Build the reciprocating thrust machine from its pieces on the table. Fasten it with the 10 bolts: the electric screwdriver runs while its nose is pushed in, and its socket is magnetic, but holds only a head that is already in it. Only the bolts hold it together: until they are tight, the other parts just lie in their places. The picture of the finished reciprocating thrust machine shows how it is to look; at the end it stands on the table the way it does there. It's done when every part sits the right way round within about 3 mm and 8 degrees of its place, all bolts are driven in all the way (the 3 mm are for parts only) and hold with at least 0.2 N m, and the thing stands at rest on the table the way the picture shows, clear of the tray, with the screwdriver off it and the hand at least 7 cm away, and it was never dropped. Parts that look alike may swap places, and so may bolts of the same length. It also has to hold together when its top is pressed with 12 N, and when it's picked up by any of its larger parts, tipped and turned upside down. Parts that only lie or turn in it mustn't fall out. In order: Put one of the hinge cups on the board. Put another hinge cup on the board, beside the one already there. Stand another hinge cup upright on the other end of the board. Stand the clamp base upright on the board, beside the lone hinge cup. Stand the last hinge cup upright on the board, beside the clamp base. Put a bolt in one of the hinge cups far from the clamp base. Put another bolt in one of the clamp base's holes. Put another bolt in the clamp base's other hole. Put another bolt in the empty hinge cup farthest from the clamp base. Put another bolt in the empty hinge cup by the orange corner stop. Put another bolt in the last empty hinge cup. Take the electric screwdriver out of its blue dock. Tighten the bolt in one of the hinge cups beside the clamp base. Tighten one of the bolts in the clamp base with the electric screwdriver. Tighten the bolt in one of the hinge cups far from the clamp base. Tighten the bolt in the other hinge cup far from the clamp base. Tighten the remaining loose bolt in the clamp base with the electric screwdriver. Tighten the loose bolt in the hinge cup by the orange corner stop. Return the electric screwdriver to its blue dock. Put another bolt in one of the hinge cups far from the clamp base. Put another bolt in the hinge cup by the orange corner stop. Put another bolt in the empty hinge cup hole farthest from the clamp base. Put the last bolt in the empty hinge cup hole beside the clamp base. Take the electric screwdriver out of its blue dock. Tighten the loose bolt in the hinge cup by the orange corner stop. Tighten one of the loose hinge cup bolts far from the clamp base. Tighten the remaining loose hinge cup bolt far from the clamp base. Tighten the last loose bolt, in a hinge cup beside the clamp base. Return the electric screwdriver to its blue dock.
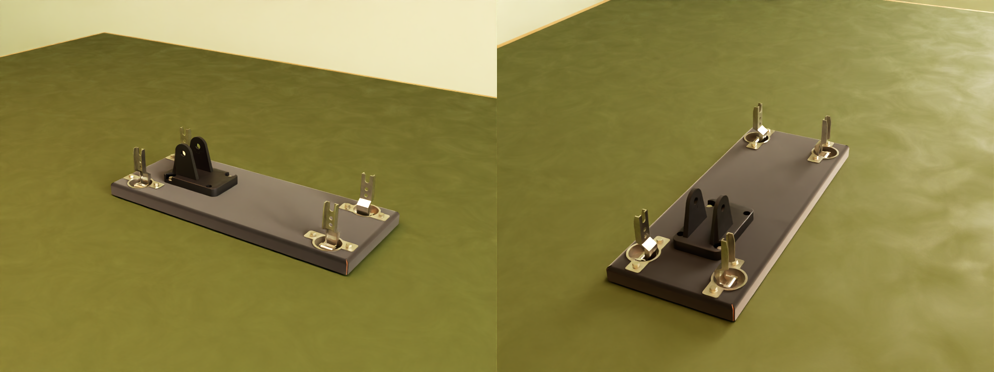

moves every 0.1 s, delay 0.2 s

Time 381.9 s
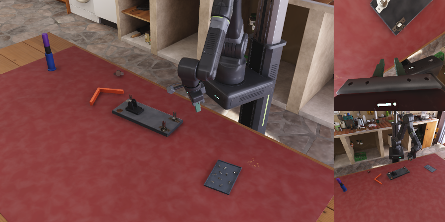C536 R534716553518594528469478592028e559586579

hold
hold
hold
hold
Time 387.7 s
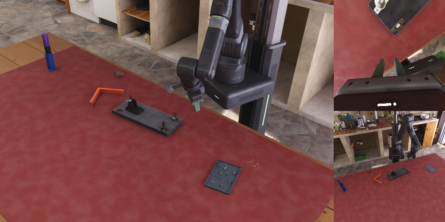C536 R533716555518595527471479593028e558586580

R472500537497513505500
R470500541497515506500
R469500542498515505500
R468500541498515505500
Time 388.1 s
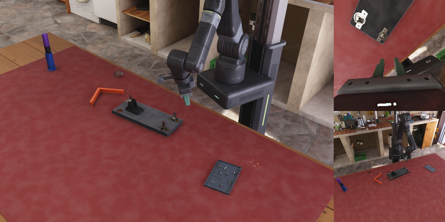C536 R523717567517596522487480597028e553583588

R468499540497515505500
R469499540497516504500
R469500540497516504500
R468500540497515504500
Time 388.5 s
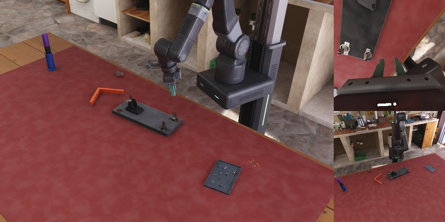C536 R507717588514598512515486598028e545581601

R467499540497515504500
R468499541498516503500
R468500540498516502500
R468500540497516502500
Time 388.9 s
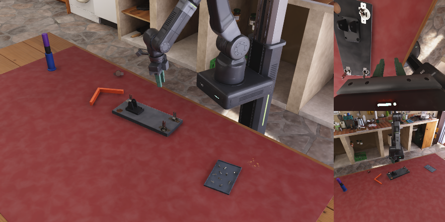C536 R493717606511599504539492592028e537582611

R468499540496516502500
R469499540497516502500
R468500540497516502500
R468500540497515501500
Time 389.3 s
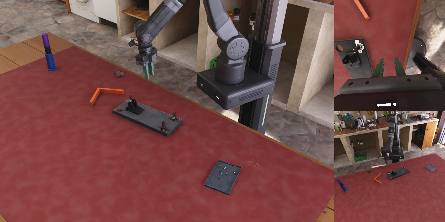C536 R481717621510599497558497581028e530584618

R469499540496515500500
R469499539496516500500
R469499539496516500500
R469498539496516500500
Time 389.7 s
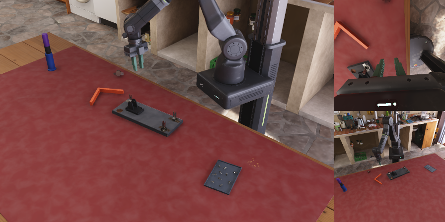C536 R467717639507599489576502565028e521588629

R468498540496516499500
R469499539496515499500
R470499538496515499500
R473499534496514499500
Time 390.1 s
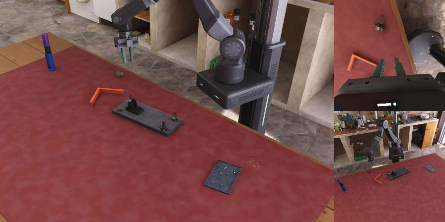C536 R452716657505598481590504544028e513596641

R477499529497511499500
R484499521498508499500
R490499514498506500500
R495499508
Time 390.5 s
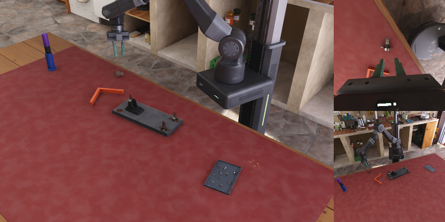C536 R439716674502597474597504523028e504606653

hold
hold
hold
hold
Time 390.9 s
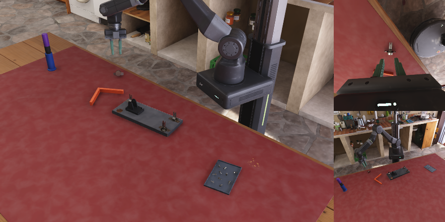C536 R437716677501596473598504519028e503607654

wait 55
R502501500499501500500
R502504500496501500500
R502509500492502500500
R502515500488503501500
R503520500483504501503
